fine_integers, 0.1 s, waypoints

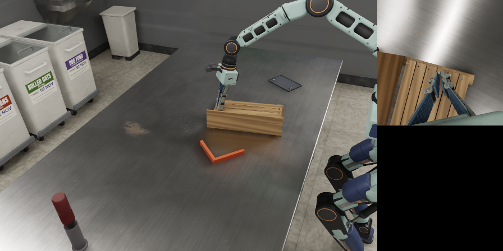R 691 85 44, 15 15 -98, 67 -74 -2, 6. Base. Camera 192 1237 859, 41 -70 -59, -88 -46 -6
69087,8453,4359,-28364,-10829,-2961,587,0,0,0

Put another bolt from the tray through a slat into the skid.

69106,8481,4149,-28670,-10992,-2850,6,-1,-53,0
